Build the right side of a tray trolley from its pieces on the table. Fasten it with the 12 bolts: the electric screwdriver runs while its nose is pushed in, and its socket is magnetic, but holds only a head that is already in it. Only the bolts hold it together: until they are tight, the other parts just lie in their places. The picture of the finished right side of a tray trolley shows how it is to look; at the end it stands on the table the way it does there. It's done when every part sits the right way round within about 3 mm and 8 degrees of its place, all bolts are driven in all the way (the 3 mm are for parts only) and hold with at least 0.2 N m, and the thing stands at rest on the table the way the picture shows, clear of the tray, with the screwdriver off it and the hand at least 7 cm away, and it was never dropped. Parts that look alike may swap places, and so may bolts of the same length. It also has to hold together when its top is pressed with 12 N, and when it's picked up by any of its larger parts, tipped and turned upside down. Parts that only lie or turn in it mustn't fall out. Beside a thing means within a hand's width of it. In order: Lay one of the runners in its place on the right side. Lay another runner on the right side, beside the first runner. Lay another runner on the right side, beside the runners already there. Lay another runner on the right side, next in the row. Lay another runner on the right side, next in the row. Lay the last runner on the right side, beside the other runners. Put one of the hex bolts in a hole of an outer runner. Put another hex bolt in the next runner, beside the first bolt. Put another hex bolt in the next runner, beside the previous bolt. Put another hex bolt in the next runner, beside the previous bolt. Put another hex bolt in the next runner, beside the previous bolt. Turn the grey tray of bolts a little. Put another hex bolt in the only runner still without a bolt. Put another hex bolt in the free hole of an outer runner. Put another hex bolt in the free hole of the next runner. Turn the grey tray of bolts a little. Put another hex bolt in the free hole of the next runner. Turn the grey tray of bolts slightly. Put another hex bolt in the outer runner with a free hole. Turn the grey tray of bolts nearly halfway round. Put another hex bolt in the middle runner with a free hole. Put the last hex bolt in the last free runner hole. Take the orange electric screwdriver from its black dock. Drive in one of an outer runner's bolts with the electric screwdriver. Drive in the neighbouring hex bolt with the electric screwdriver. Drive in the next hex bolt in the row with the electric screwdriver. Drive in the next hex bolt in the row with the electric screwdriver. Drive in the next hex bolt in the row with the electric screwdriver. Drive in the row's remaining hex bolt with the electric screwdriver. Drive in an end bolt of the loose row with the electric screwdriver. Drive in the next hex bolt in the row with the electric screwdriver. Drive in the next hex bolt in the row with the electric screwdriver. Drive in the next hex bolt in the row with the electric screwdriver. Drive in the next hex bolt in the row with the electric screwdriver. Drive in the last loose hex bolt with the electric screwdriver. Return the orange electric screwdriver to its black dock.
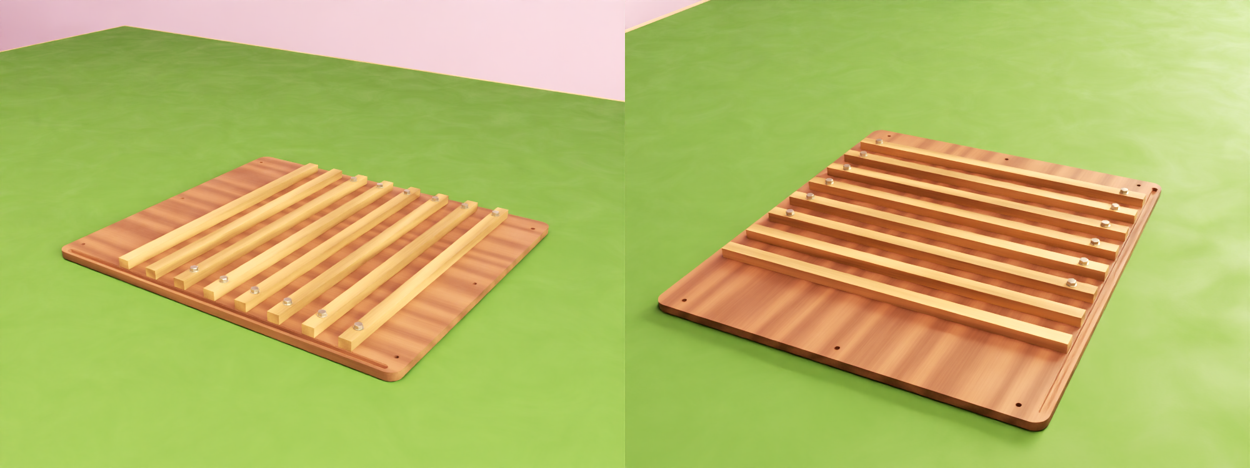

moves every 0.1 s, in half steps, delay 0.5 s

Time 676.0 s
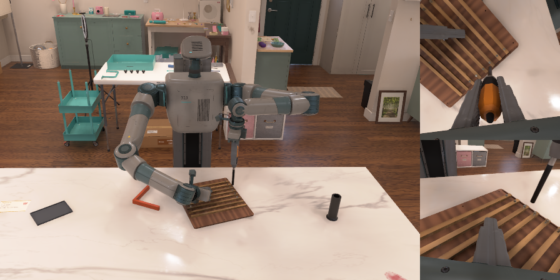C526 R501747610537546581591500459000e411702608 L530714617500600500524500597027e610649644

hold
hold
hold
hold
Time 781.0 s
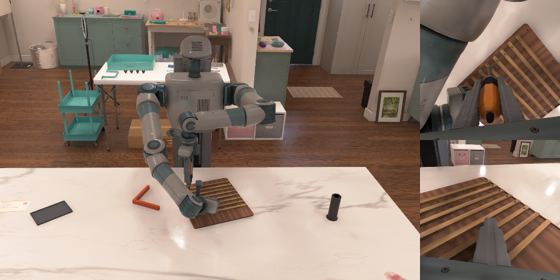C526 R509747590537546581591500459000e442697607 L479718585500600500524500597027e557651618

hold
hold
hold
hold
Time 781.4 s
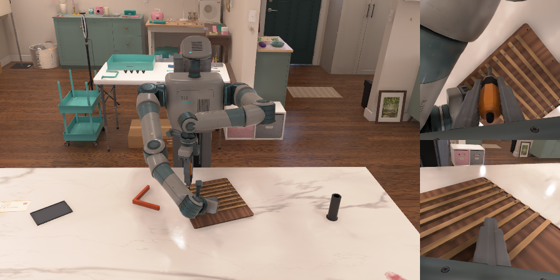C526 R509747590537546581591500459000e442697607 L479718585501600500524500597027e557651618

L500508502
hold
hold
hold
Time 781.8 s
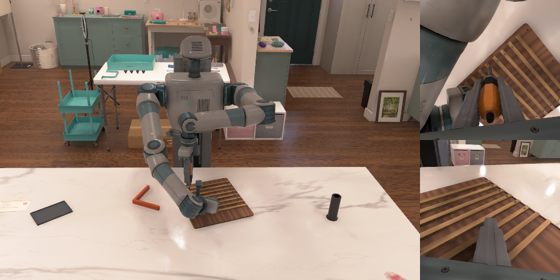C526 R509747590537546581591500459000e442697607 L479718585501600500524500597027e557651618

hold
hold
hold
hold
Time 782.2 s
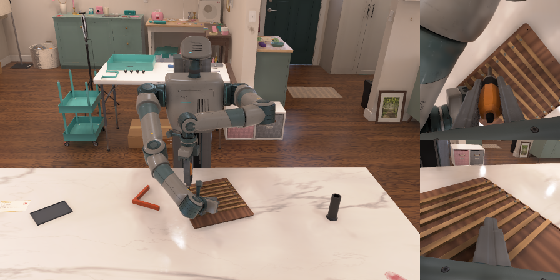C526 R509747590537546581591500459000e442697607 L479718585501600500524500597027e557651618

hold
L500508500
hold
hold
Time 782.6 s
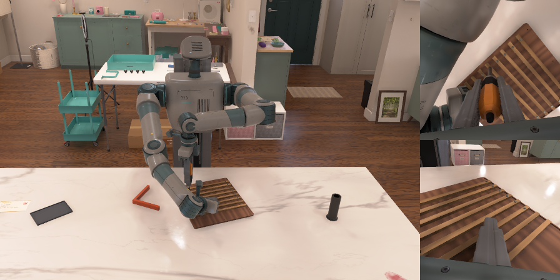C526 R509747590537546581591500459000e442697607 L479719585501600500524500597027e557651618

hold
hold
hold
hold
